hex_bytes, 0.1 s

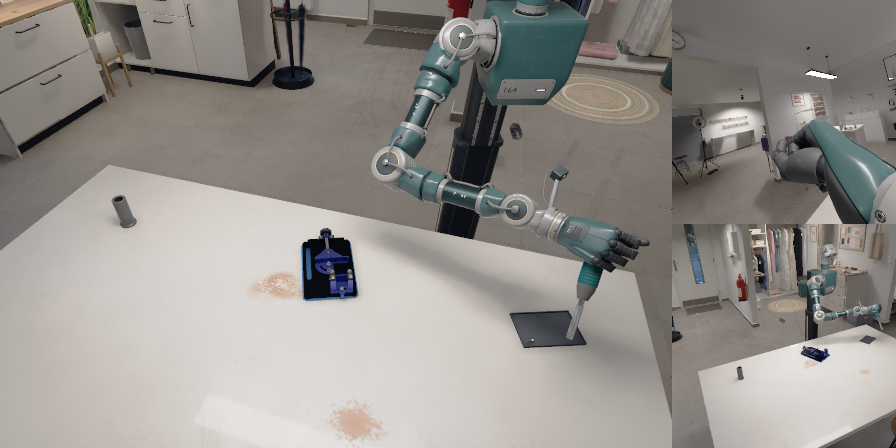R 566 583 570, 90 36 -25, 0 -59 -81, 0, tips 34 66 102, 21 42 64, 6 37 68, -9 29 67, -21 28 67. Base. Camera 886, 0 66 75, 100 0 0

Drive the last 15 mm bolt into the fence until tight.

7ED7A089A7E873B792FFF800800800800800800800800800800800800800800800800800800
